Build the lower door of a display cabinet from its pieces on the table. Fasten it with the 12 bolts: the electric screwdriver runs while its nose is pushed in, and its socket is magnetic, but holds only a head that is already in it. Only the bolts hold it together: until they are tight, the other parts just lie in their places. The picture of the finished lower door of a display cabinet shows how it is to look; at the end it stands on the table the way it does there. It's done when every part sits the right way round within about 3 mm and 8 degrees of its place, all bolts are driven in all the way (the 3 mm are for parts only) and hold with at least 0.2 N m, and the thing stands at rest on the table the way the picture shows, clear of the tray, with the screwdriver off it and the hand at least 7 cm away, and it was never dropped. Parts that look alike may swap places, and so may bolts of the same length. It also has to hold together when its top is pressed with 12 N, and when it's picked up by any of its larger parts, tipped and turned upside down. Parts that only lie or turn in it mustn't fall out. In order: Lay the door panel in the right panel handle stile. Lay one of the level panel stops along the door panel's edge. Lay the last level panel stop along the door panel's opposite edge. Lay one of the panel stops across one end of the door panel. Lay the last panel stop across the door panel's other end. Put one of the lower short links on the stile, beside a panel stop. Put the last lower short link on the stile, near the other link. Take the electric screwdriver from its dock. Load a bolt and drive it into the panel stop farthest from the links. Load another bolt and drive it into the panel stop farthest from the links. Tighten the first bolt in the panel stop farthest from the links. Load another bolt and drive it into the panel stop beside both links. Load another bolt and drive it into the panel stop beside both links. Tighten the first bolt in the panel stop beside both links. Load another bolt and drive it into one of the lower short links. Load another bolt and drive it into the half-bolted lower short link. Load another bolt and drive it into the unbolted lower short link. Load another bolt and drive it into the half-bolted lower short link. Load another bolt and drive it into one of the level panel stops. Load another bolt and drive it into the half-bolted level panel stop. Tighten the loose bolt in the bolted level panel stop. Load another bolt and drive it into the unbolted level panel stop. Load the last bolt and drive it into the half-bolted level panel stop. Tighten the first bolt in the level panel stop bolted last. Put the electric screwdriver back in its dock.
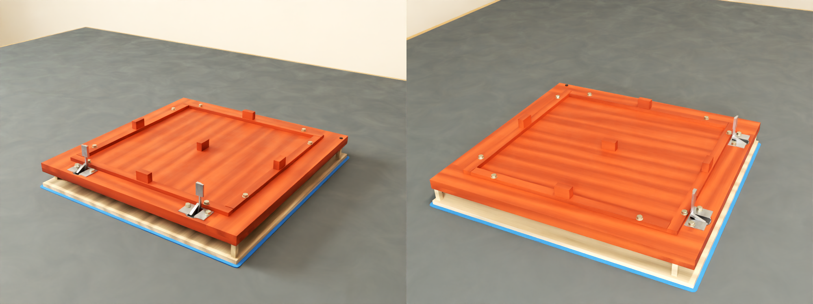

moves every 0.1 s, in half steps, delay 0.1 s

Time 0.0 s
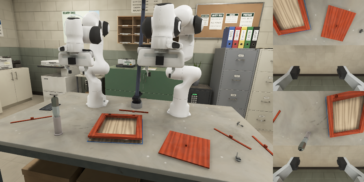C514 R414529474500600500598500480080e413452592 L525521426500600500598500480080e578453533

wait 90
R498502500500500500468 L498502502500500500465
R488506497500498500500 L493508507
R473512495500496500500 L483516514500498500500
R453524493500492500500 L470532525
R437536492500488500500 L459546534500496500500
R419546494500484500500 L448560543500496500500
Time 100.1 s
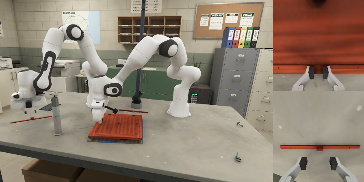C514 R319604502500600500586501550048e379466547 L445606480500600500498500400017e537485503

R502512500 L500500500
R502522500 L500494498
R504530500 L502488498
R504532500 L504476500
R502528498500500500500 L510464501500496500500
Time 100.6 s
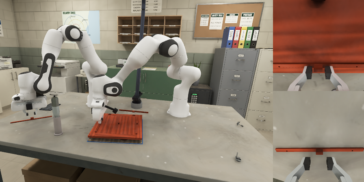C514 R319608502500600500587500550034e377469544 L445604480500600500498500400027e538485503

R500522500 L526454495500492500500
R500516500 L543448490500486500500
R500508500 L563448486500480500500
R500504500500500500466 L579446484500476500500
L591450481502474498500
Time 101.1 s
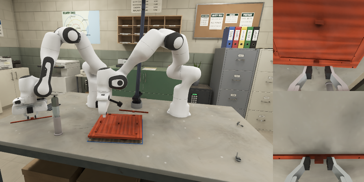C514 R320614502500600500587500550034e374472542 L454592479499600500508500400027e546474507

L595454481502474498500
L599458480502472498500
R502496500 L601458480502472498500
R502486500 L601458480502472498500
R500476500 L601458480500472498500
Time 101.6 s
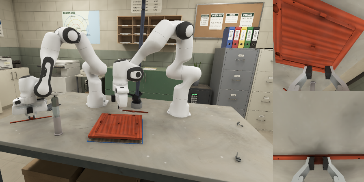C514 R319614502500600500587500550017e374472542 L479580474499600500532500405027e562460520

R498466500 L601460480500474498500
R498460500 L602462480502474498500
R500464498 L602464480502472498500
R502478498 L602464480500472500500
R502490502 L602464480500472498500
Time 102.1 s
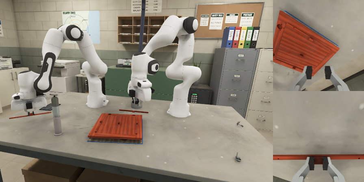C514 R319605502500600500586501550017e379467546 L505570469499600500555500416027e573453539

L602466480500472498500
L601468480502472498500
L601470480502472498500
L601470480500472498500
L602470480500472498500
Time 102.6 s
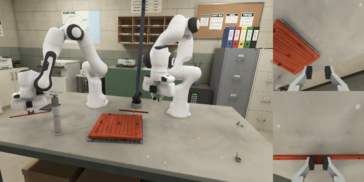C514 R320604502500600500587500550017e379466547 L532561464499600500574501433027e580452555

L604470480500472498500
L604472480500472498500e501506534
L604472480502472500500
L604472480502472500500
L606474479500472498500
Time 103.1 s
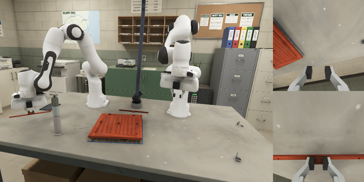C514 R320604502500600500587500550017e379466547 L559554459499600500589501454027e582453565

L604476480500472498500
L595478481500474498500
L583482484500478498500
L561488488500484498500
L539492492500490498500
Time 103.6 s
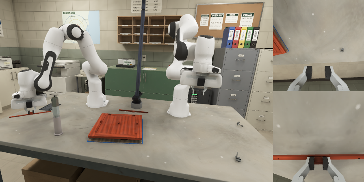C514 R320604502500600500587500550017e379466547 L584547454499600500597501476027e582453566

L520496496
L508498499500498498500
hold
hold
hold
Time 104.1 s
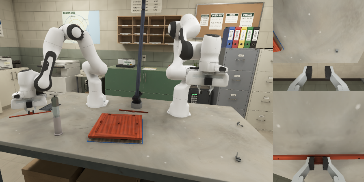C514 R320604502500600500587500550017e379466547 L590546453500600500598500481027e582453565

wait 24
R510496501500502500500
R522492504500504500500
R545482506500504500500
R565476510500506500500
R583470508500508500500
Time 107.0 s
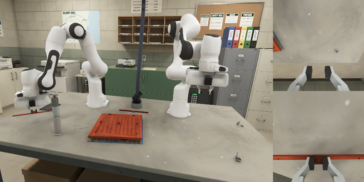C514 R326601503500600500588501548017e382464549 L590546453500600500598500481027e582453565

R597470506502510498500
R604470500502510498500
R606472497500508500500
R606474493500508500500
R603474490500510498500
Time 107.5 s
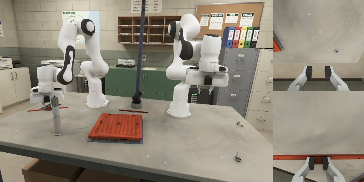C514 R352594504499600499592501539017e395456561 L590546453500600500598500481027e582453565

R605476484502510498500
R606478479502508498500
R608482477500508498500
R606482475500510498500
R606486471500510498500
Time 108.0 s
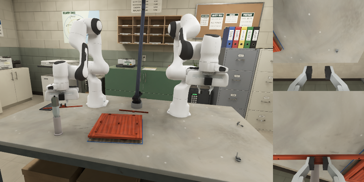C514 R380588499499600500595501530017e404452572 L590546453500600500598500481027e582453565

R605488467500508498500
R605490465500508498500
R605492463500508498500
R604494459500510498500
R602496458500510498500
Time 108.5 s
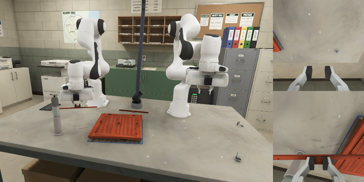C514 R408585490499600500598501521017e410452572 L590546453500600500598500481027e582453565

R600498456500508498500
R600500452500508498500
R601504448500510500500
R601506446500510500500
R597510446500508498500
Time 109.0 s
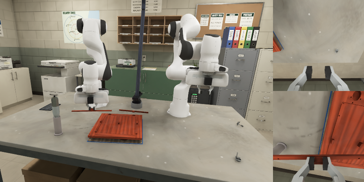C514 R434585478499600500599501512017e414454562 L590546453500600499598500481027e582453565

R595514442500508498500
R592520439500510498500
R588522437498510498500
R582526434498510498500
R578532432498508498500
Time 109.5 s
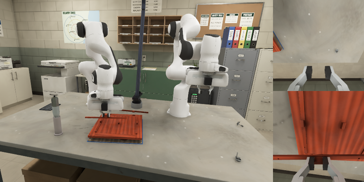C514 R458590463500600500600500503017e419462544 L590546453500600499598500481027e582453565

R564538437498508498500
R549540449498506498500
R532538463498504498500
R518534478
R509526489498502500500
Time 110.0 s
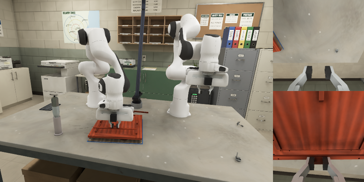C514 R472599450500600500600500497017e426474530 L590546453500600499598500481027e582453565

R504516496
R500508500
hold
hold
hold
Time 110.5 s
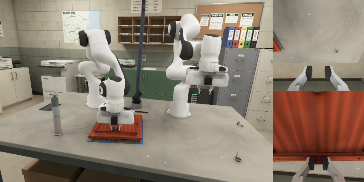C514 R473602449500600500600500496017e428476527 L590546453500600500598500481027e582453565

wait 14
R500502498
R499506494
R499510494
R500510496
R500506498
R500504500
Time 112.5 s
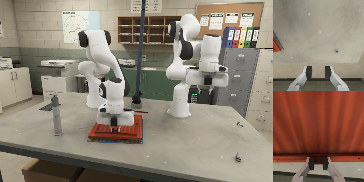C514 R472604449500600500600500496017e428478526 L590546453500600500598500481027e582453565

R500502502
R500502504
hold
R500502502
hold
